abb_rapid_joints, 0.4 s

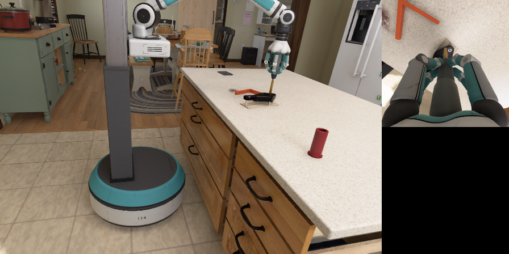R joints 22 50 67 0 63 72, 686 -248 934, -1 0 -100, -6 -100 0, 25, tips 0 -20 146, 20 -7 146, 12 17 146, -12 16 146, -19 -6 145. Torso joints 680. Base. Camera -62 -1406 1184, 25 88 -41, 97 -24 6
MoveAbsJ [21.6,50.4,67.4,-0.2,62.6,71.9], vmax, fine, tool0;
g_MoveTo 24.8;
Set_thumb [0.0,-20.3,145.8];
Set_index [19.9,-7.0,145.8];
Set_middle [12.4,17.0,145.9];
Set_ring [-11.6,16.2,145.9];
Set_little [-18.8,-5.9,145.4];
Set_torso [679.7];
Set_base [0.0,0.0,0.0];

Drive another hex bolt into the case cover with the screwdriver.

MoveAbsJ [21.6,49.8,68.0,-0.2,62.2,70.7], vmax, fine, tool0;
g_MoveTo 9.8;
Set_thumb [0.0,9.7,124.3];
Set_index [-19.1,6.5,111.7];
Set_middle [-12.3,-17.5,111.5];
Set_ring [12.5,-16.9,111.8];
Set_little [19.2,6.1,112.5];
